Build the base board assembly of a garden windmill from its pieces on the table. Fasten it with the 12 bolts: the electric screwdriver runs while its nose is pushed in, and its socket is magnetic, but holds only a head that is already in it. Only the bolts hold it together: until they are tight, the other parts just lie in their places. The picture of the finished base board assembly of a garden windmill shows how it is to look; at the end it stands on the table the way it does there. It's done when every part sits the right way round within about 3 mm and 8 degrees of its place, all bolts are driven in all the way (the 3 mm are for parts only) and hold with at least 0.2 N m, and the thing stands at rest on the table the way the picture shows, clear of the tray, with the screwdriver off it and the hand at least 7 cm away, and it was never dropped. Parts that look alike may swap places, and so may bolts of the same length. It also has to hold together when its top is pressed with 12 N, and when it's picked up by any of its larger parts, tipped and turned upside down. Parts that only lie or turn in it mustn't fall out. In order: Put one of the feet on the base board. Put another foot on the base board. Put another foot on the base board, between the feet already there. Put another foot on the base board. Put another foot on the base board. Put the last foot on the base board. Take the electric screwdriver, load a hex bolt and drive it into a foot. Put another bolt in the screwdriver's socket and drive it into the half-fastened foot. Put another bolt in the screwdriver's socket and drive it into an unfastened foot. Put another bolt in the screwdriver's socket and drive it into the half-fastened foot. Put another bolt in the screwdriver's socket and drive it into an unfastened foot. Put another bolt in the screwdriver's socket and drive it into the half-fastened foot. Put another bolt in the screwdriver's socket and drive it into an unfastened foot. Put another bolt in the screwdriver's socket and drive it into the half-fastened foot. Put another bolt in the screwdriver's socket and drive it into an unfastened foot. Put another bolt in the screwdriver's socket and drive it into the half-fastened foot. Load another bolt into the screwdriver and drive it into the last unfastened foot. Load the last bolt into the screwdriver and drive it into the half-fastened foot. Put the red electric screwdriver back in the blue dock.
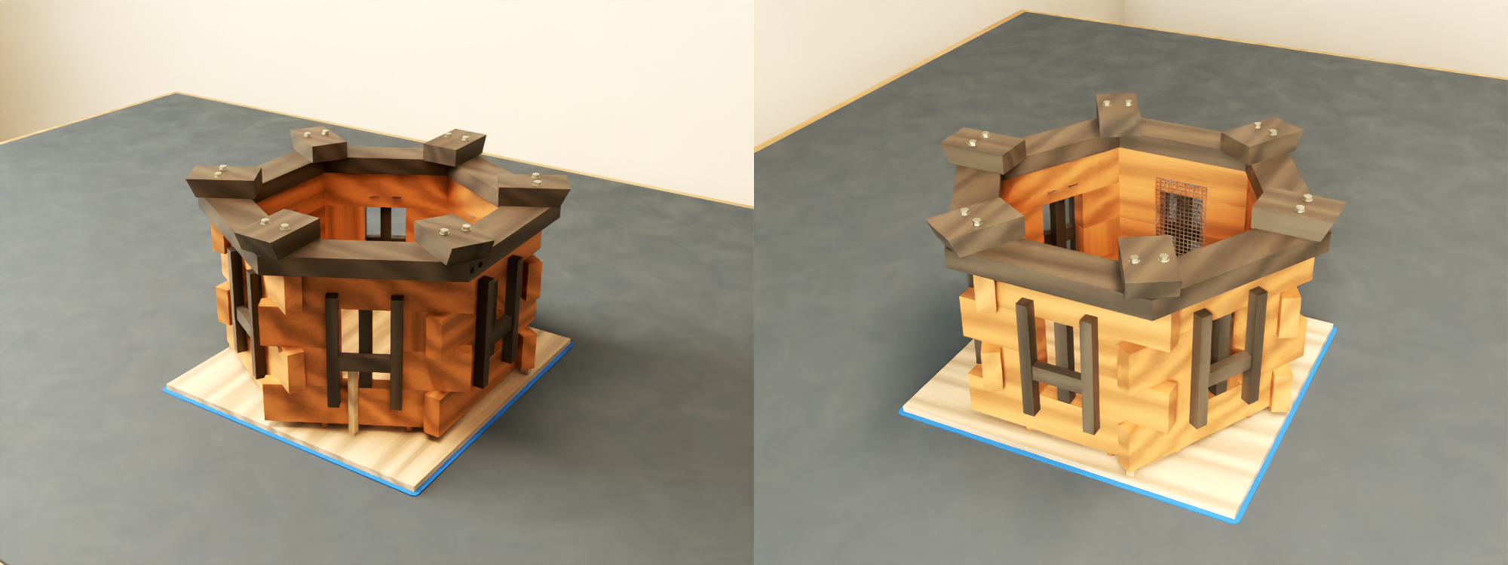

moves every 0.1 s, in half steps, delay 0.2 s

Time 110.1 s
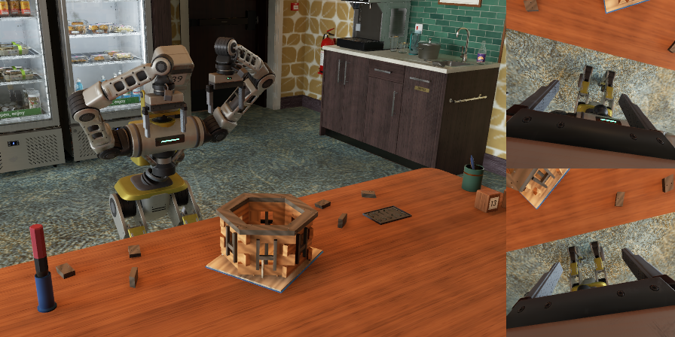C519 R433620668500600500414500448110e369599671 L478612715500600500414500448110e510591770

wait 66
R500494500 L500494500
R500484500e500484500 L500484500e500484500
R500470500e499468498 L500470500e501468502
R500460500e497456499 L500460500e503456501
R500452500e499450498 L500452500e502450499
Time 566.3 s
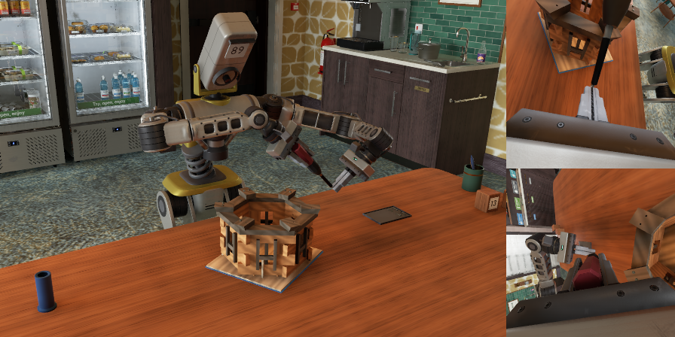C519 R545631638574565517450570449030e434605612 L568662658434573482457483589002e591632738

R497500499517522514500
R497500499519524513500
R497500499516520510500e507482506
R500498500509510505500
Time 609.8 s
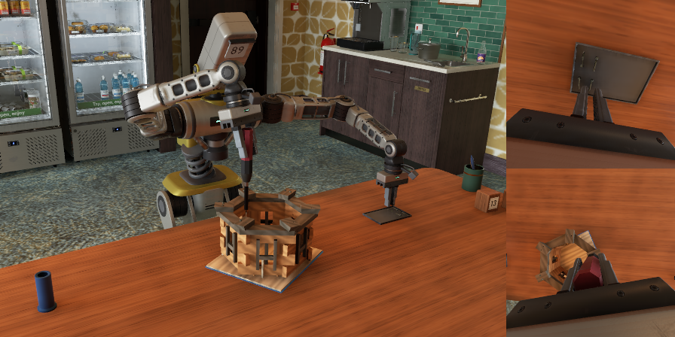C519 R499610587522595480432500426030e423585617 L628698709500600500411500454012e589621765

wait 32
R500500500 L500504500
R500506500 L501512502
R500512500 L501516502
R500512500 L500518500
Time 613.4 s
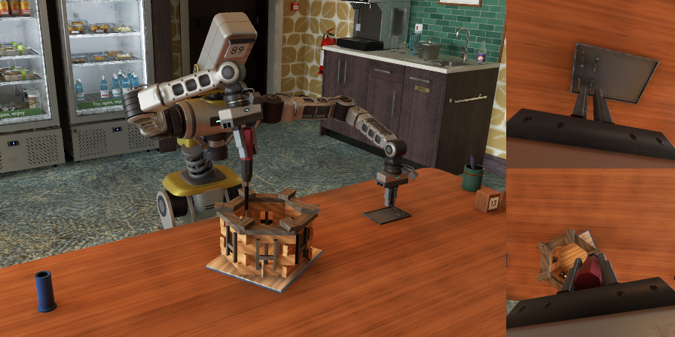C519 R500610587522595480432500426030e423585617 L628698709500600500411500454012e589621765

R499508503 L498516501
R499506503 L500512500
R500506500500504500500 L500508500
R499504498500510500500 L500508500
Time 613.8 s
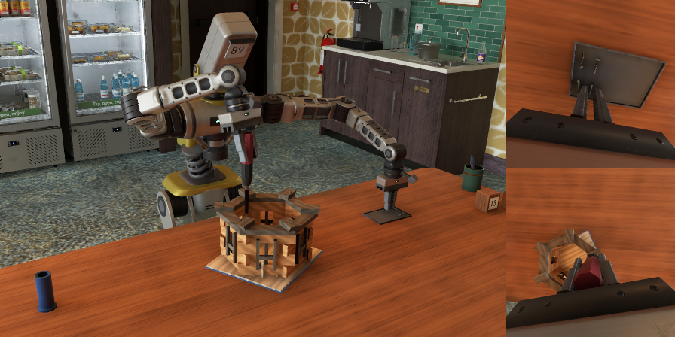C519 R500613587522595480432500426030e423586616 L628702709500600500411500454012e589622764

R498502501500514500500 L501506502
R498500501500516500500 L501504502
R500500500500516500500
R501500497500516500500
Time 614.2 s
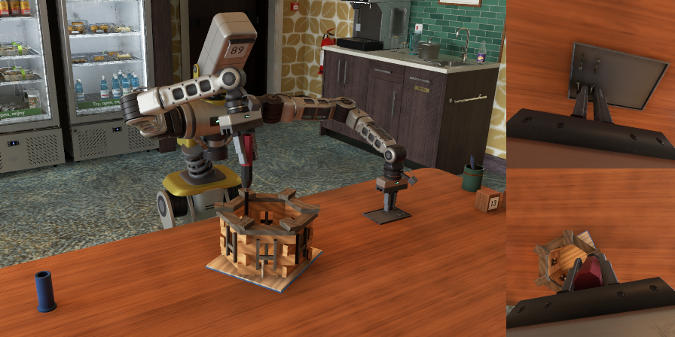C519 R499614587521595478428500431030e423586616 L628703709500600500411500454012e589622764

R502498499500514500500
R501498502500514500500e504488505
R499498503500516500500
R496498502500516500500
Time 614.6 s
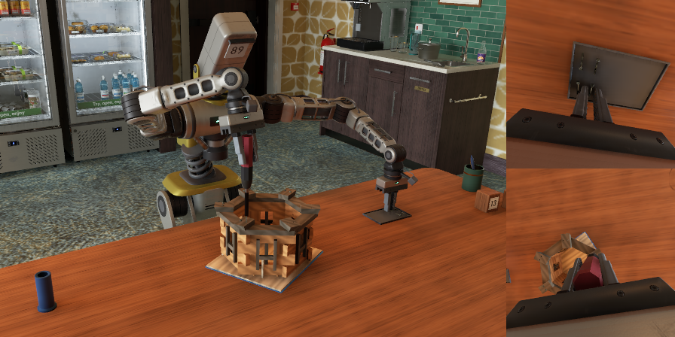C519 R499615587518595476420500440030e424586617 L628703709500600500411500454012e589622764

R496498500500516500500
R497498499500516500500
R499498498501514502500
R502502499501514502500
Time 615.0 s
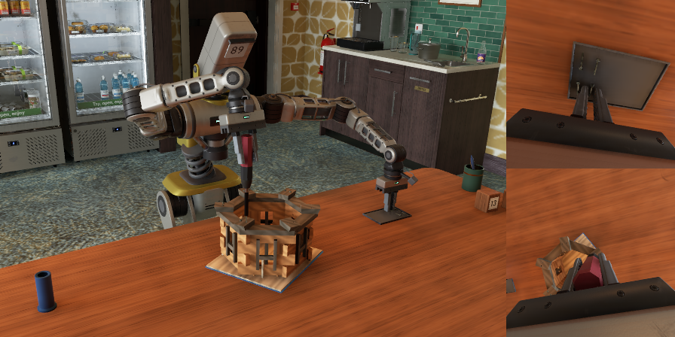C519 R499615587515595474413500450030e424584617 L628703709500600500411500454012e589622764

R500502500500512500500
R501500502
hold
hold
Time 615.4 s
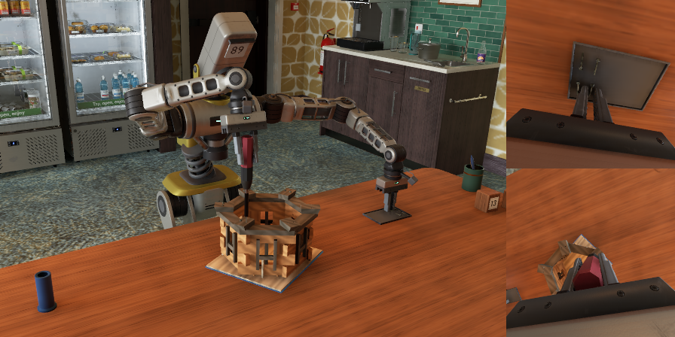C519 R499615587512595473408500460030e425584617 L628703709500600500411500454012e589622764

hold
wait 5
L501504502500500500488
R500506500
R500514500
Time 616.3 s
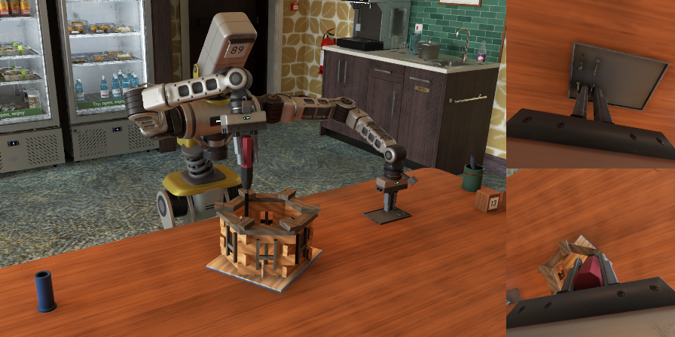C519 R499615587512595472408500460030e425584618 L628703709500600500411500454012e589622764

R500514500
R500508500
R500506500
R500508500
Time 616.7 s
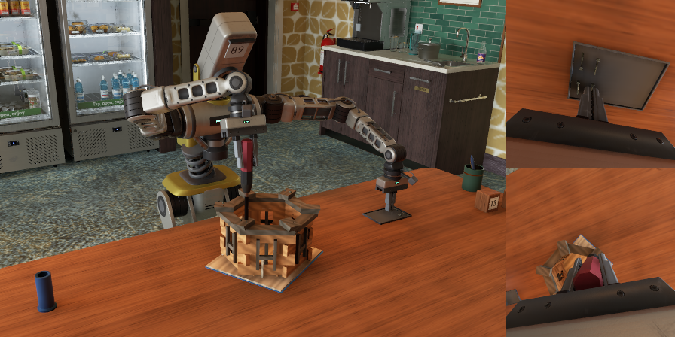C519 R499618587512595472408500460030e424585617 L628703709500600500411500454002e589622764

R502512499
R502516499
R502514499
hold
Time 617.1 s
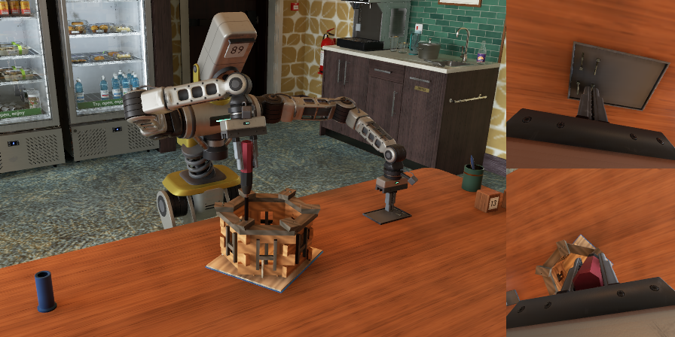C519 R499619587512595472408500460030e424585617 L628703709500600500411500454002e589622764

hold
hold
hold
hold
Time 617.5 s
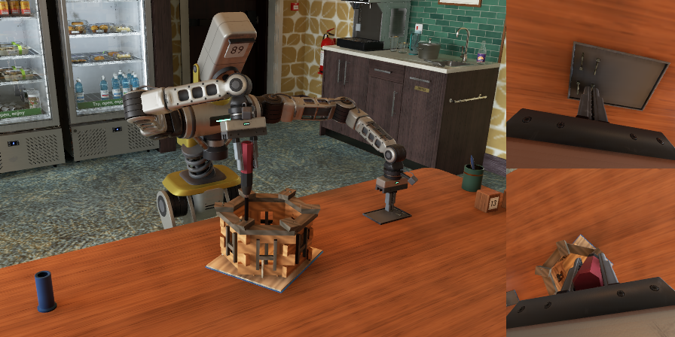C519 R499619587512595472408500460030e424586617 L628703709500600500411500454002e589622764

hold
L500500500
R500512500 L500494500
L497480497498502501500
